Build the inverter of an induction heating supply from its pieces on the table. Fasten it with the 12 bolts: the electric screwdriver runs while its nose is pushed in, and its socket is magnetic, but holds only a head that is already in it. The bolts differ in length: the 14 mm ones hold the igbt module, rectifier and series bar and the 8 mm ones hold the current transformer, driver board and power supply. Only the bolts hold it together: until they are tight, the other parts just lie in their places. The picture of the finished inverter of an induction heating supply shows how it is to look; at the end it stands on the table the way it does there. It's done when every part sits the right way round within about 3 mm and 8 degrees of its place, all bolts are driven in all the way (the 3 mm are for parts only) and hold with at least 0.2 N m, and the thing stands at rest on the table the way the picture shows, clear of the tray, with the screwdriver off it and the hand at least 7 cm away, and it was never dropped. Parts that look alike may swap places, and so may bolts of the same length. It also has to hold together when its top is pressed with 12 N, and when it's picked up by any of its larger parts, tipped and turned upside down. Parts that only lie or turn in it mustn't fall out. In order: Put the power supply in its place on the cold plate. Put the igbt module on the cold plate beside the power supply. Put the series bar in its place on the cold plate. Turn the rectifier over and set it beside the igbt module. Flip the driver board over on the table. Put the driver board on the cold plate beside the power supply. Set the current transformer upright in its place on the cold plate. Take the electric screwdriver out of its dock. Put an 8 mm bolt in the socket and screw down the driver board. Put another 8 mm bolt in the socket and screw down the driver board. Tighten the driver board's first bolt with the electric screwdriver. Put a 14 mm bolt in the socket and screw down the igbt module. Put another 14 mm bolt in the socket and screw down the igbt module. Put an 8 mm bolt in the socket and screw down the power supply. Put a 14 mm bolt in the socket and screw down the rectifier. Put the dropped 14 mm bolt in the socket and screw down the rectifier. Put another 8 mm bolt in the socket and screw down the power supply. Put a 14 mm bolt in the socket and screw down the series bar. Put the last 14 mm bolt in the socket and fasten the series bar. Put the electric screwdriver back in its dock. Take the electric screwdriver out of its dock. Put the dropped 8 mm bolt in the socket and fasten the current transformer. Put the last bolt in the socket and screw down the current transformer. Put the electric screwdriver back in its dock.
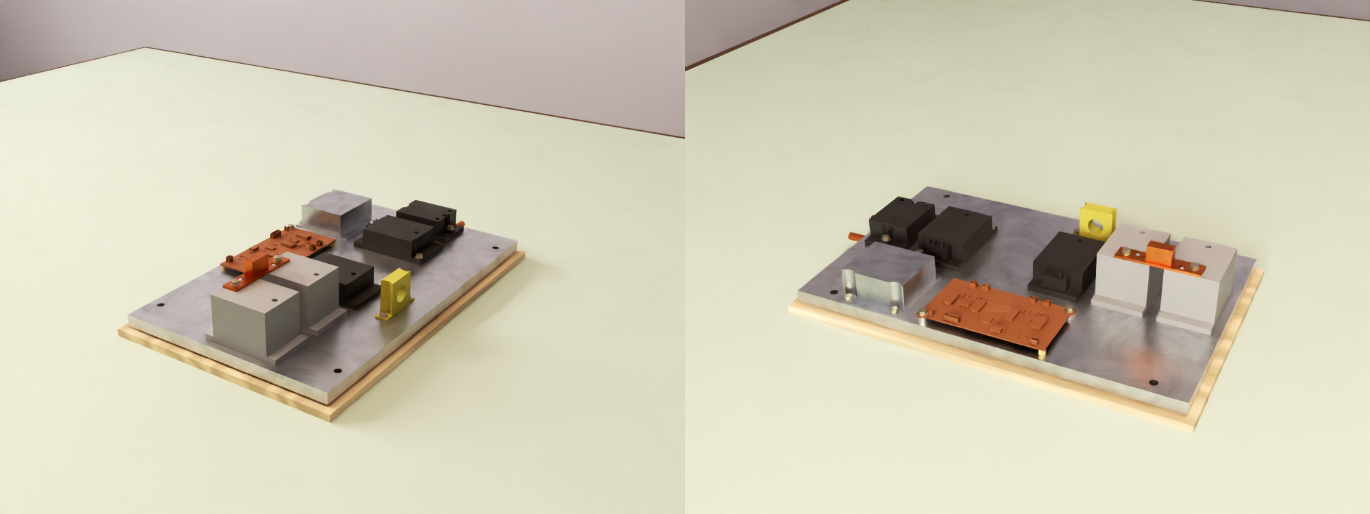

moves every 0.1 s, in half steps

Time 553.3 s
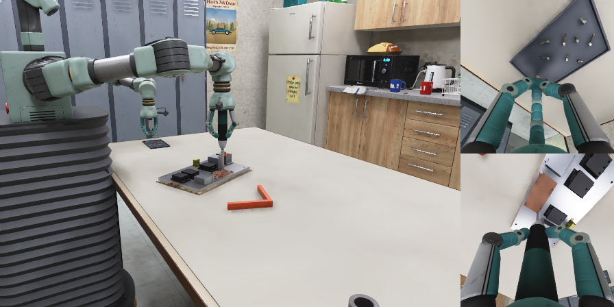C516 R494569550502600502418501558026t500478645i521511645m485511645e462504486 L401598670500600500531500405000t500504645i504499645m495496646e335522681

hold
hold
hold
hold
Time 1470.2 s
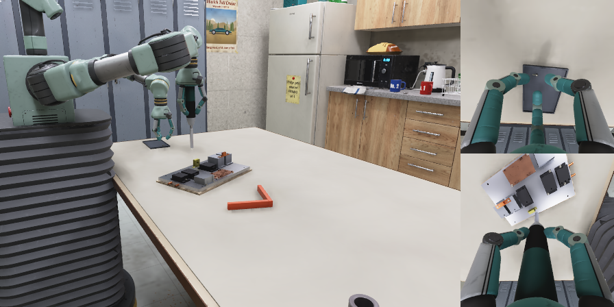C516 R465549555500600503400500505027t500477646i519510646m482509646e460500483 L420595649500600500456500410030t500523647i520489647m480489647e358513673

Rt499532481
Rt499532481
Rt499532481
Rt499532481
Rt499532481
Rt499532481
Rt499532481
Rt499532481
Rt499532481
Rt499532481
Rt499532481
Rt499532481
Rt499532481
Rt499532481
R498496499t499532481 Lt500495500i496502500m504502500
R498502499t499532481 L498500499500502500500t500491500i492504500m507504500
R498508499t499532481 L498504499500506500500t500494498i492504497m508504497
R497522498t499532481 L497510498500510500500t500487494i483510491m517510491
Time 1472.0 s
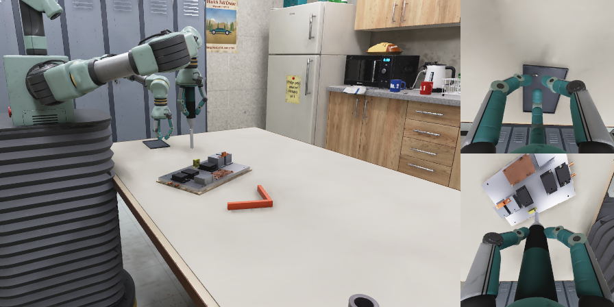C516 R465550555500600503400500505027t500477646i519510646m482509646e460500483 L420595649500600500455500411016t500516646i514492646m486492646e358514673

R497532498t499532481 L497514498500512500500t500481489i476514484m524514484
R496544499501500498500t499532481 L497516500500514500500t500482491i479512486m521512486
R497550500t499532481 L497518500500514500500t500488493i484509489m516508489
R497552500t499532481 L497518500501514498500t500488493m516508489
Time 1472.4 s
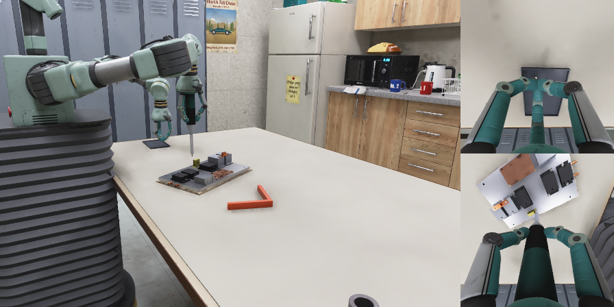C516 R465557555501600503400500505027t500477646i519510646m482509646e461504483 L420598649499600500449499414000t500508642i505498641m495498641e358515673

R497548500t499532481 L497518500501512498500t500487493i484509489m517509489
R497538500t499532481 L497518500
R498526499t499532481 L497520500500506500500i483509488m517509488
Rt499532481 L498516499t500486492m518509487
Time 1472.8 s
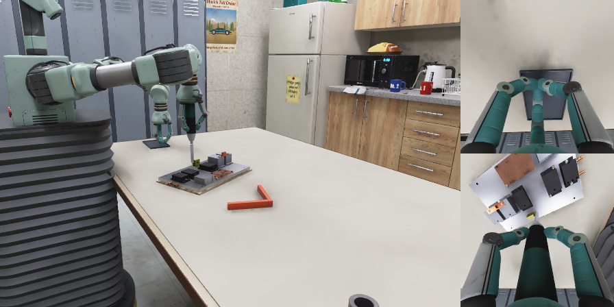C516 R465564555501600503400501505027t500477646i519510646m482509646e462509482 L420601649500600500444500417000t500508643i505498642m495498642e358517673

Rt499532481 L498512499i482509487
Rt499532481 L498506499i483509488
Rt499532481 Lt500487492m517509488
Rt499532481 Lt500489494i486507491m514508491
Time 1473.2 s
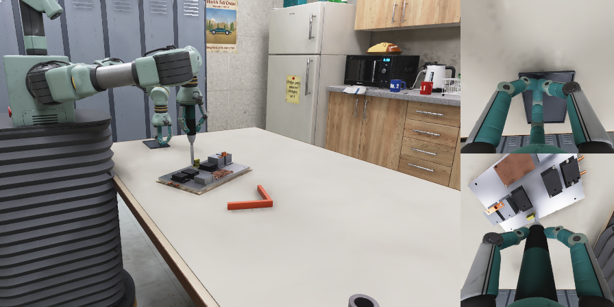C516 R465565555501600504400501505027t500477646i519510646m482509646e462509482 L420603649500600500443500418000t500506643i505499642m495498642e359518673

Rt499532481 Lt500491495i487505492m514507491
R497496500t499532481 Lt500494497i490503495m511505494
Rt499532481 Lt500493496i488504493m512505492
Rt499532481 Lt500492495i487505492m514506491
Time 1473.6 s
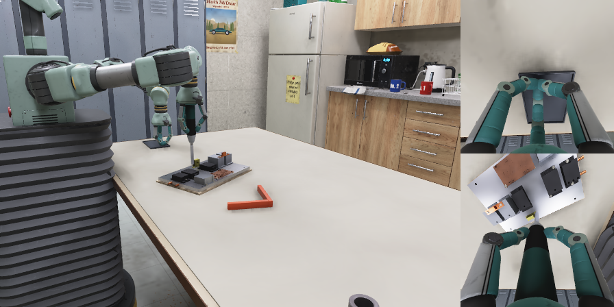C516 R465565555501600504400501505027t500477646i519510646m482509646e462509482 L420603649500600500443500418000t500506643i506499642m494499643e359518673

Rt499532481 Lt500491494i486506491m515507490
Rt499532481 Lt500490495i485506491
Rt499532481 Lt500489494i484507490m516508489
Rt499532481 Lt500493497i489504494m512505493
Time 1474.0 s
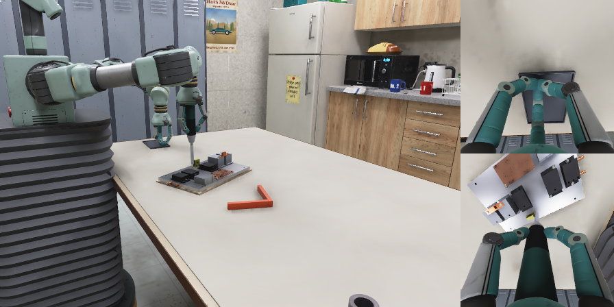C516 R465565555501600504400501505027t500477646i519510646m482509646e462509482 L420603649500600500443500418000t500506643i505499642m495499643e359518673

Rt499532481 Lt500496498i492502496m508503496
Rt499532481 Lt500495498i491503496m510504495
Rt499532481 Lt500493497i490504495m511505494
Rt499532481i469480476 Lt500493496i488504494m512506493
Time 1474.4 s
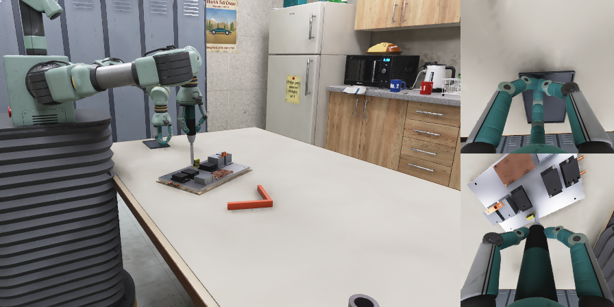C516 R465565555501600504400501505027t500477646i519510646m482509646e462509482 L420603649500600500443500418000t500506644i506499643m494498643e359518673

Rt499532481 Lt500491495i487505492m514506491
Rt499532481 L497502500i485506491m515507490
Rt499532481 Lt500490494i484506490
Rt499532481 Lt500489494m516508489
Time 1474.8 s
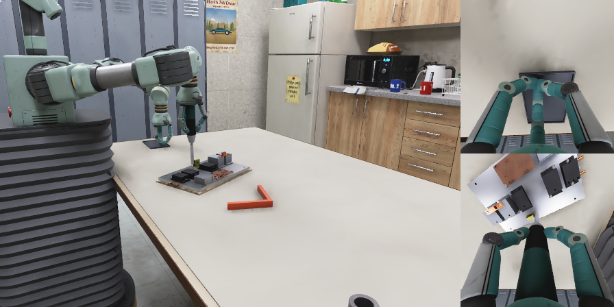C516 R465565555501600504400501505027t500477646i519510646m482509646e462509482 L420603649500600500443500418000t500505644i506499643m495498643e359518673

Rt499532481 Lt500488493i483507489m517509488
Rt499532481 Li482508488m518509487
Rt498532481 Lt500487492i481508487m519510486
Rt498532481 Li480509486m520510485
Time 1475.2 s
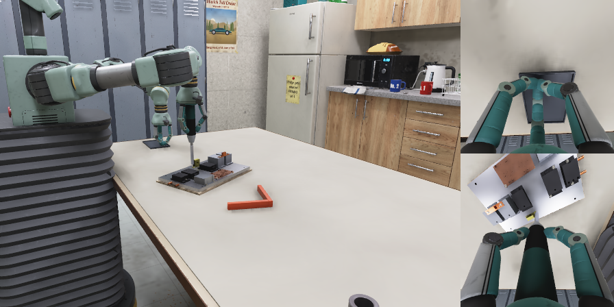C516 R465565555501600504400501505027t500477646i519510646m482509646e462509482 L420603649500600500443500418000t500505644i506499643m495498643e359518673

Rt498532481 Lt500486491i479509485m521511484
Rt498532481
Rt498532481
Rt498532481
Rt498532481
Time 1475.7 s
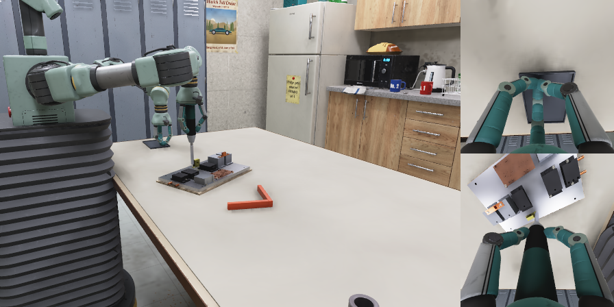C516 R465565555501600504400501505027t500477646i519510646m482509646e462509482 L420603649500600500443500418000t500505643i506500643m495498643e359518673

Rt498532481
Rt498532481
Rt498532481
Rt498532481
Rt498532481
Rt498532481
Rt498532481
Rt498532481
Rt498532481
Rt498532481
Rt498532481
Rt498532481 L494502501
R500498503t498532481 L492502504
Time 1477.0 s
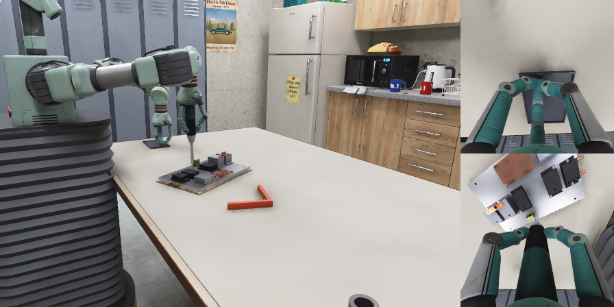C516 R465565555501600504400501505027t500477646i519510646m482509646e462509482 L420603649500600500443500418000t500505643i506500643m495498643e359518673

R501498506t498532481 L487500508
R503500507t498532481 L484500513
R501500506t498532481 L482500515
R500500503t498532481 L484500513
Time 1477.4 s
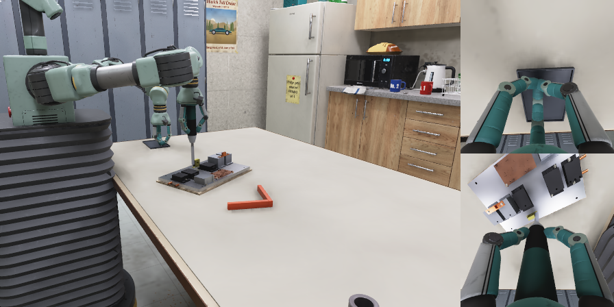C516 R466566556501600504400501505027t500477646i519510646m482509646e462510483 L419603651500600500443500418000t500505643i506500643m495498643e357518674

R499500502t498532481 L486500510t500488492i481508487m518509486
R497500500t498532481 Lt500495497i490503495m510504494
R498500499t498532481 Lt500504502i501497502m499498502
R498500499t498532481 Lt500507503i505494504m495496503
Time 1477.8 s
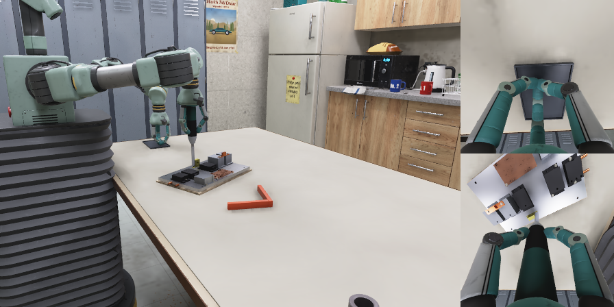C516 R466566556501600504400501505027t500477646i519510646m482509646e462510484 L418603652500600500443500418000t500506644i506500643m495498644e356517675

R498500499t498532481 L497498500
Rt498532481 L496492499
Rt498532481 L497482498t500509500i511492502m492495500
Rt498532481 L497470498t500511500i515490501m490494500
